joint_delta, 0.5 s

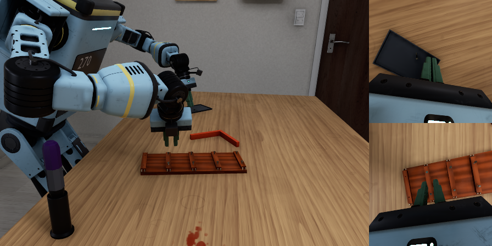R joints 83 61 -72 108 98 -68 -64, 440 -234 81, -7 49 -87, 98 21 3, 15. L joints 64 74 -62 119 -116 58 17, 439 335 41, 29 -19 -94, -49 -87 3, 2. Torso joints 420. Base. Camera 581 -1079 431, -11 94 -32, 99 12 1

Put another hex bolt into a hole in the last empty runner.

R528420475591328555769500 L517386527484560519860498 T501
